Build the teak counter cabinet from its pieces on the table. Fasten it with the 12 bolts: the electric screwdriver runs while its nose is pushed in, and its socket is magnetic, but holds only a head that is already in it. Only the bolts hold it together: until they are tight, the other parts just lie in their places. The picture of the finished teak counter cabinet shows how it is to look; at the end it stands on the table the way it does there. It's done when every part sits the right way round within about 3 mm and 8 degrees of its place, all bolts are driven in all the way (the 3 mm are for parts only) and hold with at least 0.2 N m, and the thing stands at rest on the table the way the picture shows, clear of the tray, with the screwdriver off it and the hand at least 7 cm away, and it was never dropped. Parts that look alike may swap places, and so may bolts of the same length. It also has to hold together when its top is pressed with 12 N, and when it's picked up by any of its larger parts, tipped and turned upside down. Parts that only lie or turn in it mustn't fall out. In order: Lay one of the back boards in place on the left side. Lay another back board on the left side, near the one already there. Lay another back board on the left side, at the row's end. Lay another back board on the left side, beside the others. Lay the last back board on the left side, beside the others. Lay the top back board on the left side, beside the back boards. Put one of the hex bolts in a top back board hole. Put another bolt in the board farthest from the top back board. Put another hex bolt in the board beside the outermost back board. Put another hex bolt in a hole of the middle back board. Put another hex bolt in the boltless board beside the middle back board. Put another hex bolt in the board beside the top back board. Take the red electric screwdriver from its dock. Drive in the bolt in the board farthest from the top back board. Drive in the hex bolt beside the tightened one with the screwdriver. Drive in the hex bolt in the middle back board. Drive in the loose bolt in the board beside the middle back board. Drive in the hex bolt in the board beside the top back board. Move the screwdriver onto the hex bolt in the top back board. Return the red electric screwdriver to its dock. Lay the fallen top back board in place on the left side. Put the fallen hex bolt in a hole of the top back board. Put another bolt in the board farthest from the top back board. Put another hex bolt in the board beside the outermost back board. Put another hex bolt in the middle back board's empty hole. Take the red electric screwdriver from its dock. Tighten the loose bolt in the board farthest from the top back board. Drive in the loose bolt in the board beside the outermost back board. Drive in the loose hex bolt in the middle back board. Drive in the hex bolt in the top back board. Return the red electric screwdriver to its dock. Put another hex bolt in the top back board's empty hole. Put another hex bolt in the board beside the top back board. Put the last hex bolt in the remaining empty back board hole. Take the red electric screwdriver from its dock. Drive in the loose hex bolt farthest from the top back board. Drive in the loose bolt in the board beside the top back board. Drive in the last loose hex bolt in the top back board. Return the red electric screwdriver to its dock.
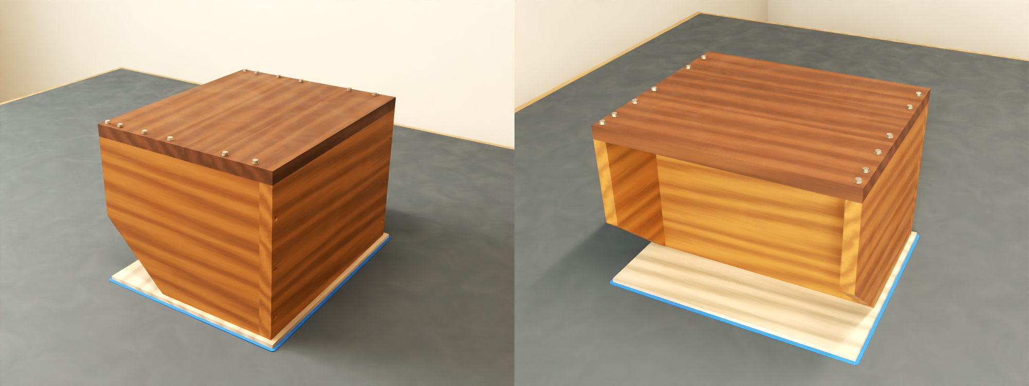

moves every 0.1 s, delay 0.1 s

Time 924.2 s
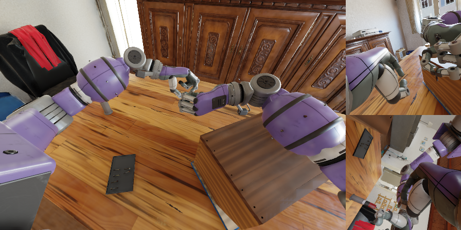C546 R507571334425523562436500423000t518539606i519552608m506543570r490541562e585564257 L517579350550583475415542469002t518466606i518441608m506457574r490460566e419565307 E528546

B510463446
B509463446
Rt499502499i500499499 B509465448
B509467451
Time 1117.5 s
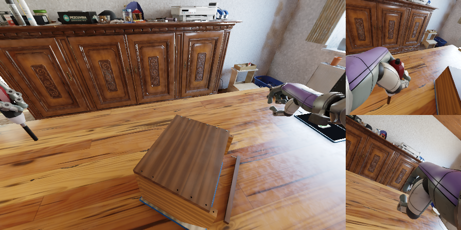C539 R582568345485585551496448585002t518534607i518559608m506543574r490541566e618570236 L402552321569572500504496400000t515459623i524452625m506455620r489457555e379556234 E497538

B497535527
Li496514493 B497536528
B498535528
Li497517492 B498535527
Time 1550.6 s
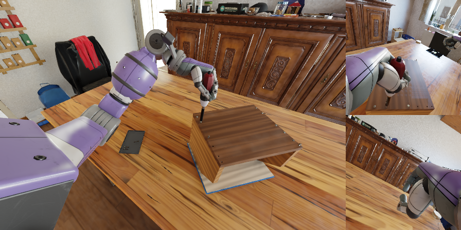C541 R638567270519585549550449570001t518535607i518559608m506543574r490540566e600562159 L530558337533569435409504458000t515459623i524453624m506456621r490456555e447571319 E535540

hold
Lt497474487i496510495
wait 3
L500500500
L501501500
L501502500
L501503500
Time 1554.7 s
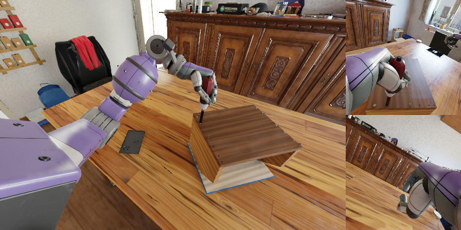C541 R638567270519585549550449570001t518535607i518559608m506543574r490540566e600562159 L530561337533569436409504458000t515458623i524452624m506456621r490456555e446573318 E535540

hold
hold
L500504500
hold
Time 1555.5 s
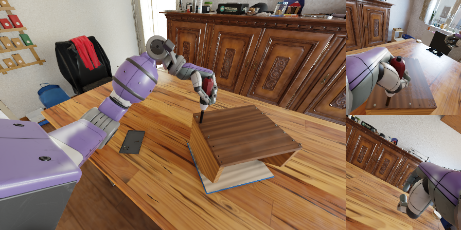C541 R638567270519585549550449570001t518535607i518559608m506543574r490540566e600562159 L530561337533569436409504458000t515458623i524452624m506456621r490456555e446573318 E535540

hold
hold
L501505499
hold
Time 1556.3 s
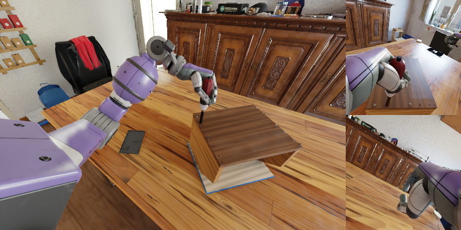C541 R638567270519585549550449570001t518535607i518559608m506543574r490540566e600562159 L530562337533569436409504458000t515458623i524452624m506456621r490456555e446573318 E535540

hold
hold
L500505499
hold
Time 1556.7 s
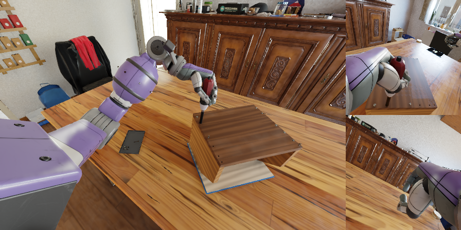C541 R638567270519585549550449570001t518535607i518559608m506543574r490540566e600562159 L530562337533569436409504458000t515458623i524452624m506456621r490456555e446573318 E535540

Lt496474487
hold
hold
hold
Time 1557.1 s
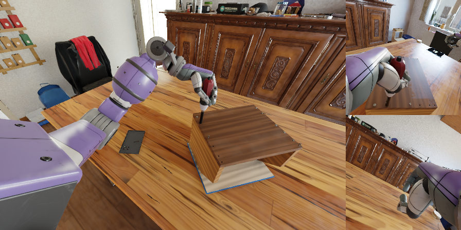C541 R638567270519585549550449570001t518535607i518559608m506543574r490540566e600562159 L530562337533569436409505458000t515458623i524452624m506456621r490456555e446573318 E535540

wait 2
L500504500
L500503500
L500502500
L500498500
L500494499
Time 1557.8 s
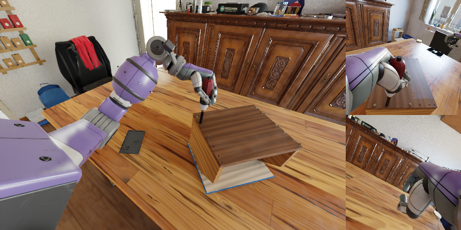C541 R638567270519585549550449570001t518535607i518559608m506543574r490540566e600562159 L530561337533569436409504458000t515458623i524452624m506456621r490456555e446573318 E535540

L501491496
L502488490
L503491485499500500500
L504495481
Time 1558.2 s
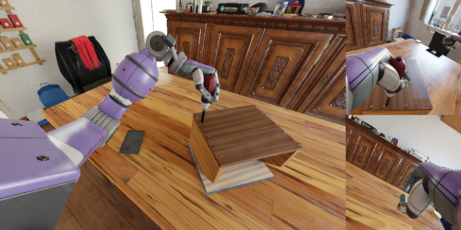C541 R638567270519585549550449570001t518535607i518559608m506543574r490540566e600562159 L530558334533569435409504458000t515458623i524452624m506456621r490456555e447572319 E535540

L505497478500500499500
L505497477500500499500
L504498479
L503500481
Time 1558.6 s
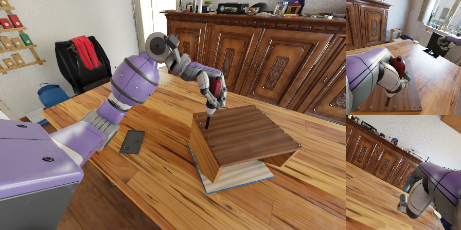C541 R638567270519585549550449570001t518535607i518559608m506543574r490540566e600562159 L533557324534568435409504458000t515458623i524452624m506456621r490456555e446574317 E535540

L502501487500501499500
L501501493
L500501497
hold
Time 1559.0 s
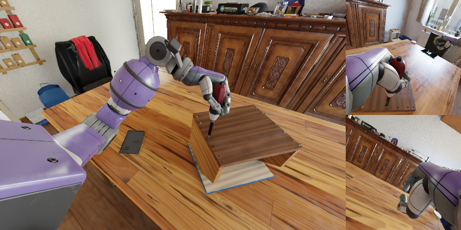C541 R638567270519585549550449570001t518535607i518559608m506543574r490540566e600562159 L533557319534568435409505458000t515458623i524452624m506456621r490456555e445576316 E535540

hold
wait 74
L500501500
L500502500
L500502500
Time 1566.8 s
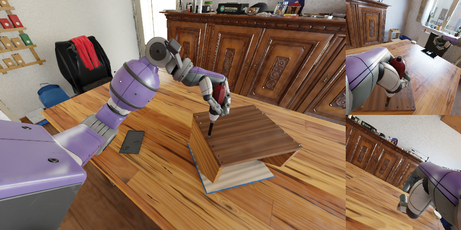C541 R638567270519585549550449570001t518535607i518559608m506543574r490540566e600562159 L533558319534568435409505459000t515458623i524452624m506456621r490456555e445576316 E535540

L499503500
L499504499
L500503500
L500502500
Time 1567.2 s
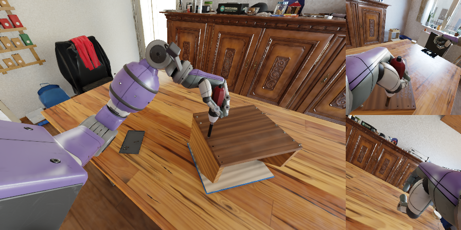C541 R638567270519585549550449570001t518535607i518559608m506543574r490540566e600562159 L533559319534568435409505459000t515458623i524452624m506456621r490456555e444577315 E535540

L500503500
hold
hold
hold
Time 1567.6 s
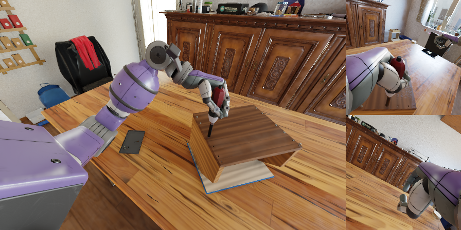C541 R638567270519585549550449570001t518535607i518559608m506543574r490540566e600562159 L533559319534568435409506459000t515458623i524452624m506456621r490456555e444577315 E535540

hold
hold
hold
hold
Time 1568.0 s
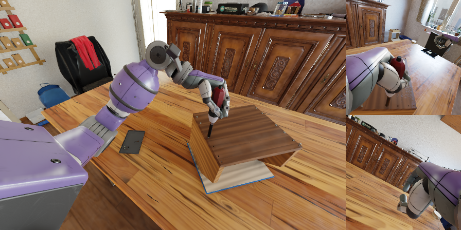C541 R638567270519585549550449570001t518535607i518559608m506543574r490540566e600562159 L533559319534568435409506459000t515458623i524452624m506456621r490456555e444577315 E535540

hold
L500502500
hold
hold
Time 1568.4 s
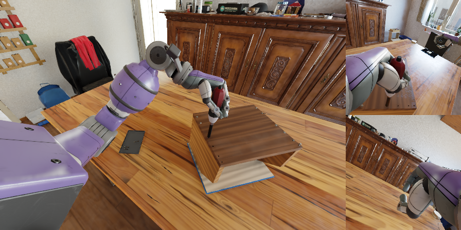C541 R638567270519585549550449570001t518535607i518559608m506543574r490540566e600562159 L533560319534568435409505459000t515458623i524452624m506456621r490456555e444577315 E535540

L500502500
hold
L500502500
hold
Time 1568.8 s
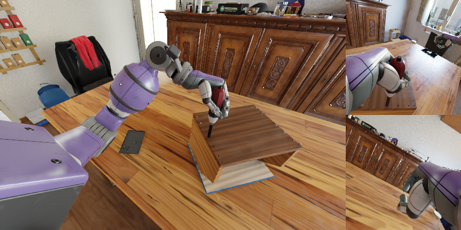C541 R638567270519585549550449570001t518535607i518559608m506543574r490540566e600562159 L533560319534568435409505459000t515458623i524452624m506456621r490456555e444577315 E535540

L500503500
hold
hold
hold
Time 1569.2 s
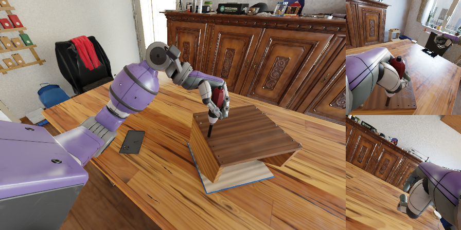C541 R638567270519585549550449570001t518535607i518559608m506543574r490540566e600562159 L533560319534568435409506459000t515458623i524452624m506456621r490456555e444577315 E535540

hold
hold
L500503500
hold
hold
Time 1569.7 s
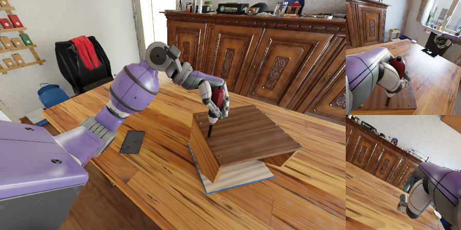C541 R638567270519585549550449570001t518535607i518559608m506543574r490540566e600562159 L533560319534568435409506459000t515458623i524452624m506456621r490456555e444577315 E535540

hold
hold
hold
Lm498515488
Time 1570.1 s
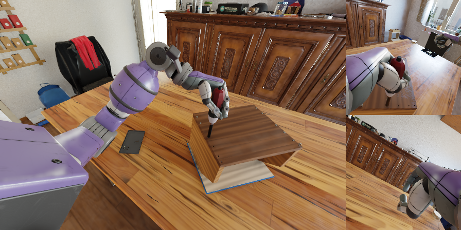C541 R638567270519585549550449570001t518535607i518559608m506543574r490540566e600562159 L533560319534568435409506459000t515458623i524452624m506456621r490456555e444578315 E535540

hold
hold
hold
hold
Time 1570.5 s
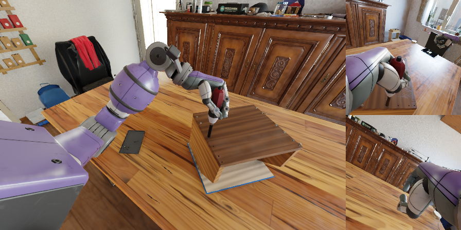C541 R638567270519585549550449570001t518535607i518559608m506543574r490540566e600562159 L533560319534568435409506459000t515458623i524452624m506456621r490456555e444578315 E535540

L500503500
hold
hold
L500503500
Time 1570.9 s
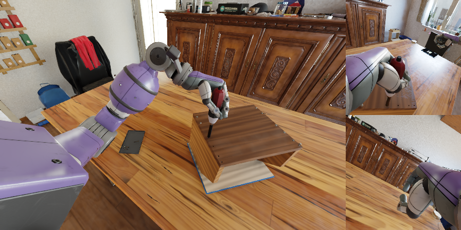C541 R638567270519585549550449570001t518535607i518559608m506543574r490540566e600562159 L533560319534568435409506459000t515458623i524452624m506456621r490456555e444578315 E535540

hold
hold
L500503500
hold
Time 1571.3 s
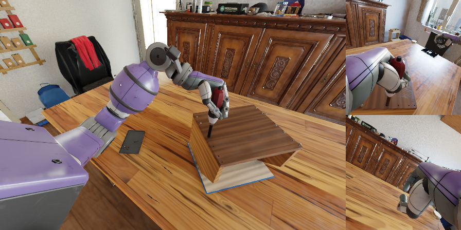C541 R638567270519585549550449570001t518535607i518559608m506543574r490540566e600562159 L533560319534568435409506459000t515458623i524452624m506456621r490456555e444578315 E535540

L500503500
hold
L500504500
hold
